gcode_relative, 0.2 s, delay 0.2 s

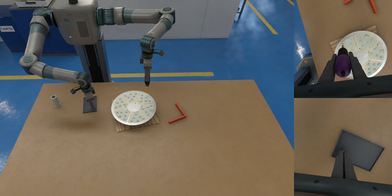R 577 106 31, 0 0 -100, -92 -39 0, 2. L 520 499 239, 0 -1 -100, 100 0 0, 35. Base. Camera 1496 468 1109, -67 2 -74, 3 100 0

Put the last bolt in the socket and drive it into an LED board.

T1 G91 G1 X-5.8 Y6.4 Z12.3 A1.9 B-4.7 C12.7 S3.6
T2 G91 G1 X9.2 Y-32.7 Z5.6 A-1.5 B1.4 C-1.8 S0.0
